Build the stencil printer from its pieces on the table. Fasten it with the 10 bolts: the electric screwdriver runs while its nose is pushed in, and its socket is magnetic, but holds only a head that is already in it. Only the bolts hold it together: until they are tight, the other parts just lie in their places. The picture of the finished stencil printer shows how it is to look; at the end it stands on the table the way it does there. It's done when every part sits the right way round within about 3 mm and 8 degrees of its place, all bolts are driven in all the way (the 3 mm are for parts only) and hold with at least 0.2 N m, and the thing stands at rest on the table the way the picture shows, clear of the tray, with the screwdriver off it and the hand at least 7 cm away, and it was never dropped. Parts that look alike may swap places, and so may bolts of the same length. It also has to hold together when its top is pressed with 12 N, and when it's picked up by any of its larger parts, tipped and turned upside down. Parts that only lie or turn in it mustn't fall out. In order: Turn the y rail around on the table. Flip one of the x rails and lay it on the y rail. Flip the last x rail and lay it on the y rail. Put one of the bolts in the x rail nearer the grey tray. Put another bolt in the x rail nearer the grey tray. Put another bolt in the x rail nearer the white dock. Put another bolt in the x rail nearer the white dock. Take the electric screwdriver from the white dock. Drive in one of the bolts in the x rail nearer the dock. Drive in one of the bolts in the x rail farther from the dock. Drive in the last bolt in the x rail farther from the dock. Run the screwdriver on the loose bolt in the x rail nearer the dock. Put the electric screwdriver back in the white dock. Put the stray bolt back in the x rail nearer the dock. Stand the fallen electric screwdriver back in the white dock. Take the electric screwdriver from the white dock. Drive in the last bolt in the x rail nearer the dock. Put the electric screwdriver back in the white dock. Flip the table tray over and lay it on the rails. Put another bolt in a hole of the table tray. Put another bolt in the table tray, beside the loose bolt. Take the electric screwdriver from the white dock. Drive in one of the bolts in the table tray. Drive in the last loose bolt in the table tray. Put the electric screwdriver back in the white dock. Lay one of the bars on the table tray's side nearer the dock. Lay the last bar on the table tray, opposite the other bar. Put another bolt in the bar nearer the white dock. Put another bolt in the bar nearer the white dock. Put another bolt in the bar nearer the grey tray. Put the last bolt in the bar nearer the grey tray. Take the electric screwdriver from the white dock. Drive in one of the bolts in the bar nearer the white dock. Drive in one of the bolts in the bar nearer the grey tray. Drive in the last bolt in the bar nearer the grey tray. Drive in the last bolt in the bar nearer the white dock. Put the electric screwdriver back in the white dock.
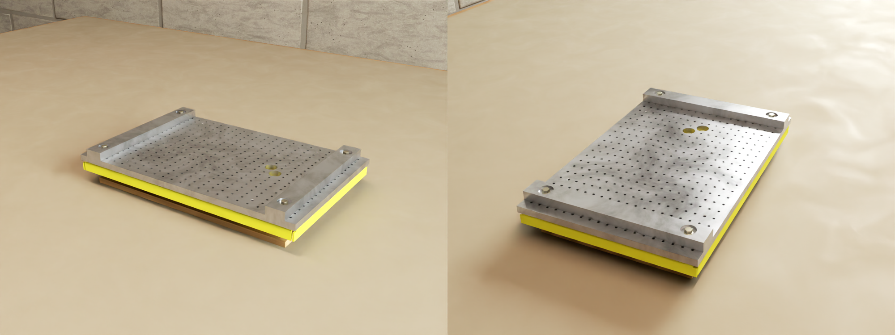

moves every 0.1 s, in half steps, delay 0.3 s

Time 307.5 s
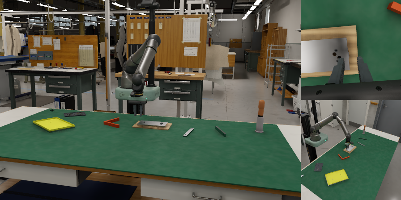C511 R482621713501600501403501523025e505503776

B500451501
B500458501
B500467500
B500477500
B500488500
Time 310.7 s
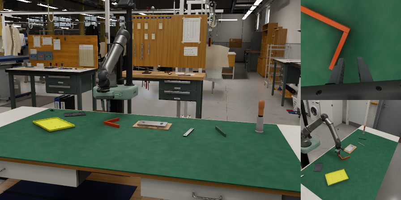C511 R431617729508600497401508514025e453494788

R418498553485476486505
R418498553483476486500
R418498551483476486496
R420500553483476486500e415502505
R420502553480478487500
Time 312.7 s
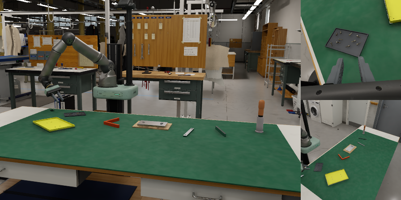C511 R338614789566564460437517424029e352503807

R449524531481492495500
R464532522484494496500
R480536514490496498500
R495536503
R503532497498500500500
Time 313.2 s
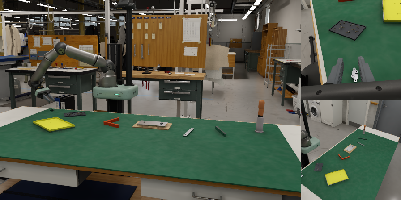C511 R318617802574550455447503415029e335521820

R503522495
R503514497
hold
hold
hold
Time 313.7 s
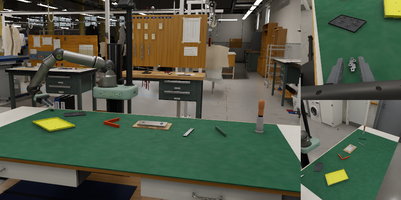C511 R316626803576546454449499414029e331530822

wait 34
R500502498
R503506497
R507510496
R510518494
R512524493
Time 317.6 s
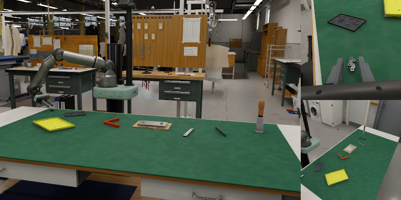C511 R316627802576547454449499414029e331531822

R510524494
R507518497
R502512499
R500506498
hold
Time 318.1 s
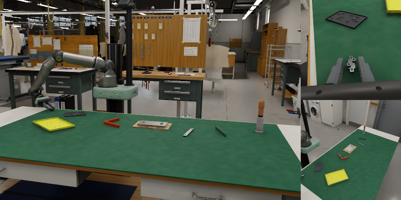C511 R319632801576547454449499414029e330533821

R500502500
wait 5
R500500500500500500497
hold
R500500500500500500497
hold
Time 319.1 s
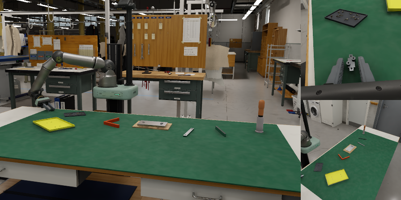C511 R319634801576547454449499414029e330535821

R500500500500500500497
hold
R500500500500500500497
hold
R500500500500500502497
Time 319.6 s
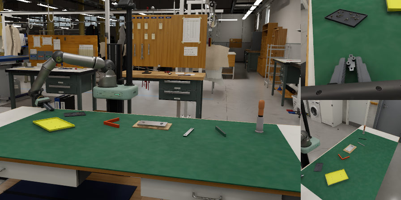C511 R319634801576546454449499414020e330535821

hold
hold
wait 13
R502496500
R502490500
R500484500
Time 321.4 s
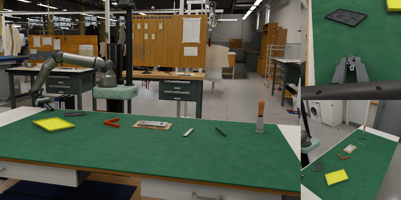C511 R319634801575547454449499414016e330534821

R500478500
R500480500
R500484500
R498490500493496504500
R498496501481488510500
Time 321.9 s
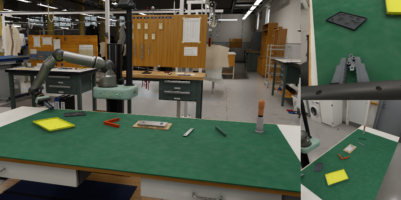C511 R319630801575547454449499414016e331531821

R500500502467478519500e496500507
R500502500452470530500
R500502500437462539500
R500500500430456543500
R500498500428454545500
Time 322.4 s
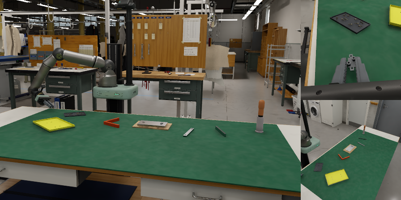C511 R319628801576547454461476411016e331529822

R500498500425454546500
R500500500425454546500
R500500500425454546500
R500498500425452546500
R500498502425452548500
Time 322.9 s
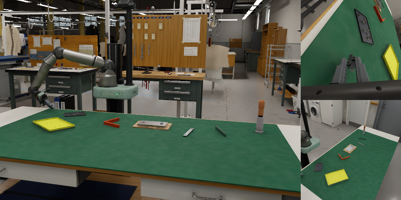C511 R319628800575547454518418445016e329527831

R500500500425454546500e496502534
R500500500423454546500
R500500498423454546500
R500500500425454546500
R500500500432458544500
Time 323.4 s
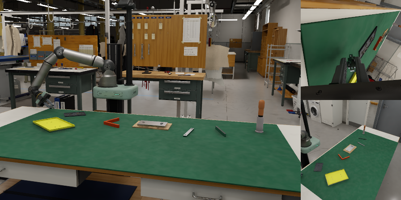C511 R319628800575548454563427526016e327527841

R500500502440462537500
R500500502454472528500
R498502500471482520500
R500502500487490511500
R500506502499496506500
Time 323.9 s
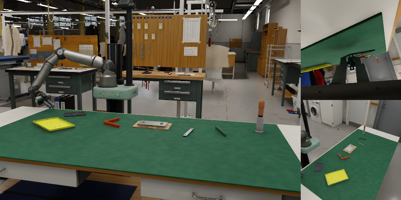C511 R319628800575547453557489581016e326529852

R500510502504500507500
R500514502507500512500
R498514501509500514500
R495512503510500517500
R492510506512500519500
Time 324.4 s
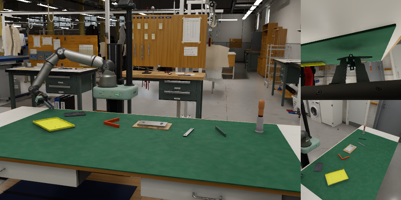C511 R318629800572552455552501585016e326529854

R488508507513500522500
R490508506515500524500
R490508506518500529500e521450470
R491506504518500529500
R493504504518500529500
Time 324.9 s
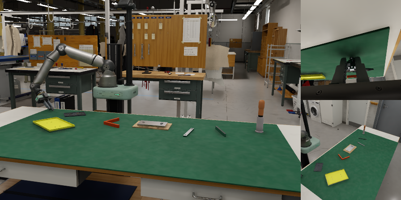C511 R316632801561569461552501585017e328521851

R493504504520500529500
R493502503520500529500
R496502501518500529500
R495502503518500529500
R495502503518500529500
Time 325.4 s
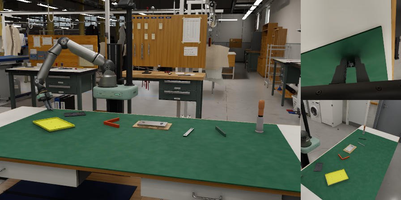C511 R314634803539589475552501585017e335508843

R496502501518500529500
R498502501518500527500
R498502500517500525500
R500502500512498519500
R500502500509498514500
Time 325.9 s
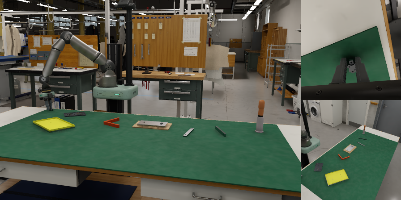C511 R313634803513599491552501585017e344498831

hold
hold
hold
hold
hold
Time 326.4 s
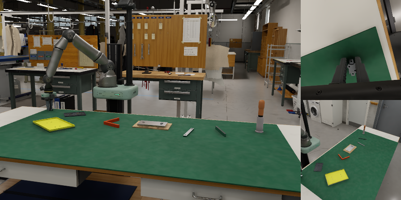C511 R313634803499600499551501586016e351495819

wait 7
R500502502500500500536
hold
hold
hold
R502498499
R505496497
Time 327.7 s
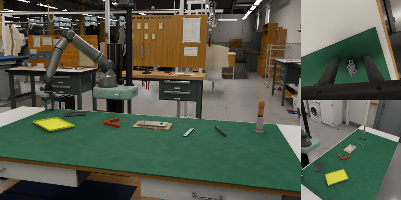C511 R312634804499600499551501586052e351495820

R507492496
R510488494
R510488494
R509490496
R507496497500508500500
R502498499500520500500
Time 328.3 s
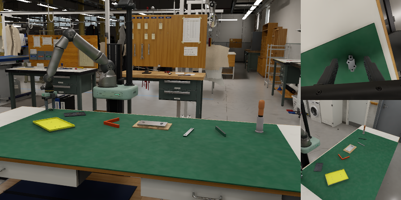C511 R314632802499600499551501586052e353493819

R500500498500538500500
R500500500500558500500
R500500500500576500500e516504467
R500500500500588500500
R500500498500596500500
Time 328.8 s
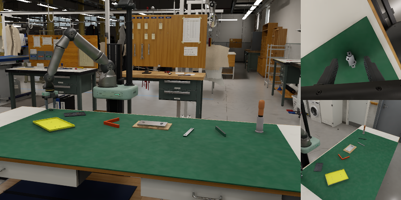C511 R315631802499600499569501572052e355492818

R500500500500598500500
R500500500500592498500
R500500500500582498500
R500500500500564500500
R500500498500544500500
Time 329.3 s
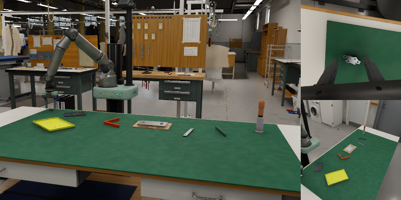C511 R315631802499600500600501493052e359493809

R500500500502526500500
hold
R500500502500502500500
R500500502
hold
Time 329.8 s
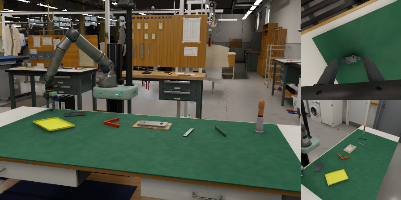C511 R315631802500600501586501449052e362495803

hold
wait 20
R500502500500498500500
R502506500500496500500
R502510500500496500500
R500512500500496500500
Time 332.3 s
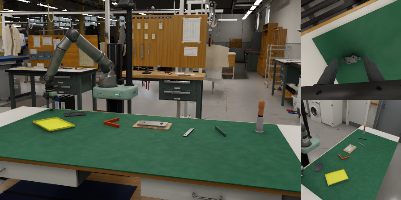C511 R315631802500600500586501449052e362495803

R500510500
R500508500
hold
hold
hold
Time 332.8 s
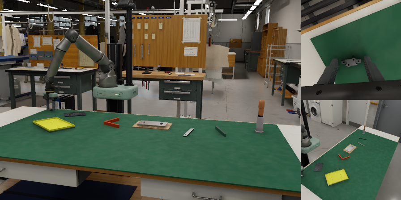C511 R315634803500600500587501451052e361496803

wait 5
R500500500500500500493
hold
R500500500500500500493
hold
R500500500500500500493
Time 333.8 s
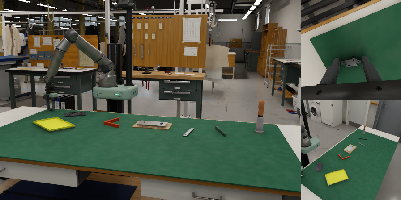C511 R315634803500600500587501451045e360496803

hold
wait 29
R500496500
R500490500500498500500
R507480497500496500500e517486496
R514468493500494500500
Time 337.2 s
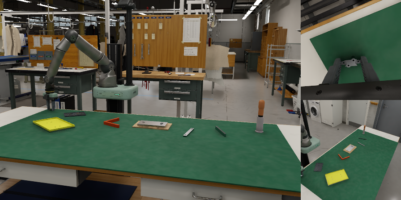C511 R315634803500600500587500451040e360496803

R526458486500490500500
R535452482500486500500
R551452475502480500500
R563458468502476500500
R573468462500476498500
